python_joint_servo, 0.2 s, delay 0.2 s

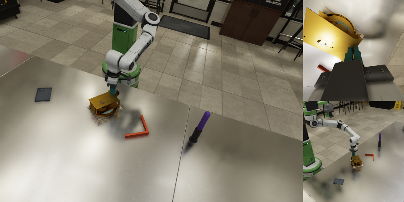R joints -81 73 107 86 -74 -73 67, 721 258 97, 0 -1 -100, -97 -23 0, 8. Torso joints 506. Base. Camera 1498 596 846, -73 -10 -68, -28 94 17
arm.servo_j([-1.418, 1.270, 1.860, 1.500, -1.289, -1.275, 1.171])
arm.gripper.move(0.008)
torso.move(0.506)
base.move(0.000, 0.000, 0.000)

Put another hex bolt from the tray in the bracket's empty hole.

arm.gripper.move(0.023)
